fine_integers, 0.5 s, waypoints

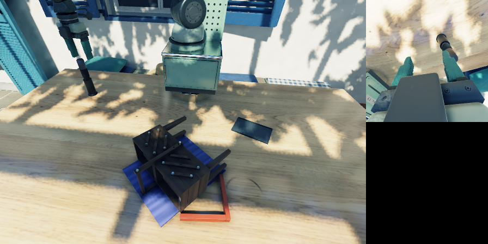R 144 -459 226, 0 0 -100, -18 -98 0, 65. Camera 816 61 502, -74 -9 -66, -14 99 1
14409,-45922,22648,31285,-2834,-15,6526

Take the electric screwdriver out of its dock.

9671,-51467,20438,31379,-36,-44,6226
